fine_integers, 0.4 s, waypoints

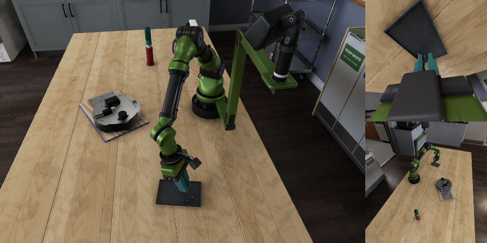R 181 455 47, -26 16 -95, -54 -84 1, 13. Camera 250 957 765, -9 -75 -65, -99 13 0
18095,45459,4750,-29074,8505,4519,1334

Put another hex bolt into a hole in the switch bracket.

15223,47994,2693,-28982,8521,4522,1334
